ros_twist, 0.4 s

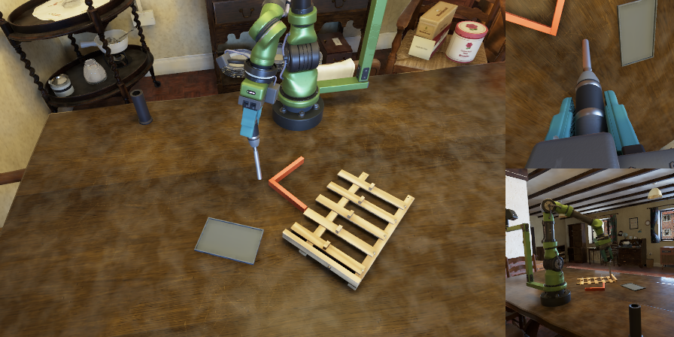R 281 -187 977, 14 -22 -96, 89 -40 22, 34. Camera 884 -242 1508, -66 6 -74, 14 99 -4

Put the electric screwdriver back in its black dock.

twist: {linear: {x: -0.176, y: -0.161, z: 0.023}, angular: {x: -0.01, y: 0.13, z: -0.48}}
gripper: {position: 0.000}
